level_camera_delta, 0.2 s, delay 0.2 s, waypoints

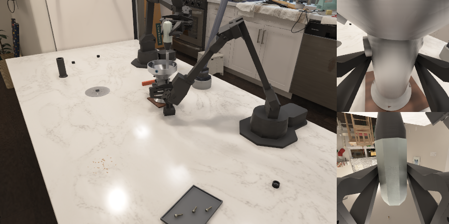R -8 248 1091, -47 21 -86, 88 0 -48, 34. L -27 481 1097, -24 13 96, 97 1 24, 61. Camera 565, 0 49 87, 100 0 0

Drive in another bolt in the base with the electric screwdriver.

R500501500500500500497 L500500500499500501496
